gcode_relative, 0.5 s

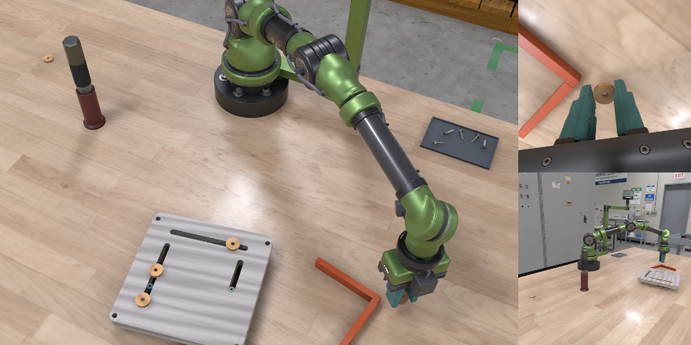R 371 472 41, 0 0 -100, -69 73 0, 24. Camera 917 466 957, -57 -28 -77, -44 90 1

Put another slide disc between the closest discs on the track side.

G91 G1 X38.4 Y-91.2 Z35.6 A0.2 B0.1 C-6.9 S20.4
